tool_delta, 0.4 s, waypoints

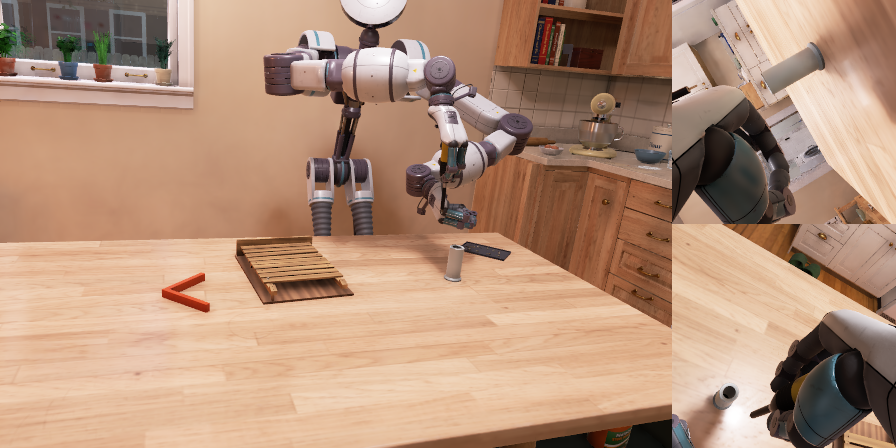R 310 248 1371, -1 97 22, 17 22 -96, 20, tips 22 38 153, 34 78 155, 9 80 154. L 443 406 1474, 91 18 -37, 40 -12 91, 0, tips 24 -51 133, 28 -65 136, 9 -54 87. Base. Camera 539, 2 29 96, 100 -8 0

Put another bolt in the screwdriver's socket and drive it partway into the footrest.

R361540504501503490485t502524492i498491497m499485494 L513520505480525541500t500499499i500501500m500500499 B500500500
